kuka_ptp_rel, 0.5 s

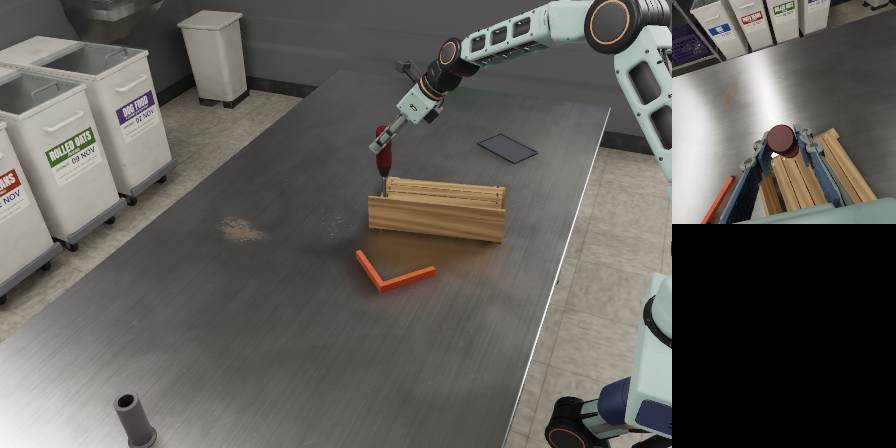R joints 45 44 19 77 16 30 -47, 698 -322 199, 62 1 -79, 0 -100 -1, 36. Torso joints 306. Base. Camera 194 787 859, 41 -69 -59, -88 -46 -6

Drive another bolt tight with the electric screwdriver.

PTP_REL {A1 12.39, A2 3.48, A3 10.28, A4 -0.62, A5 6.81, A6 3.25, A7 -9.29}
GRIP(0.0)
